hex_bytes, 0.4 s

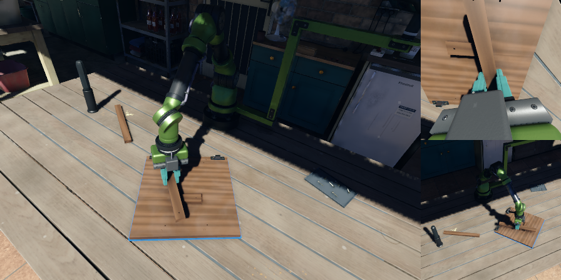R -79 537 476, 0 100 0, -95 0 -31, 25. Camera 593, 5 62 78, 100 -8 0

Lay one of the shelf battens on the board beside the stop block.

84A85C84E7FF7F0A85FF8
